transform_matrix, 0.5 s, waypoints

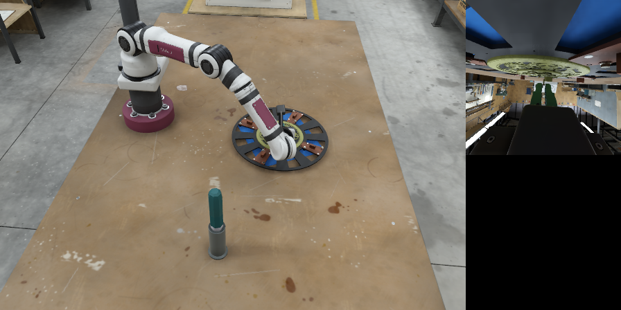R 437 -41 802, -3 92 -40, -100 -3 2, 6. Camera 385 -996 1563, -7 72 -69, 100 10 0
matrix: -0.007 -0.999 -0.034 0.437 -0.397 -0.029 0.917 -0.041 -0.918 0.020 -0.397 0.802; gripper: 0.006

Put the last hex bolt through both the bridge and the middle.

matrix: -0.001 -0.999 -0.051 0.437 -0.396 -0.047 0.917 -0.042 -0.918 0.021 -0.395 0.796; gripper: 0.000
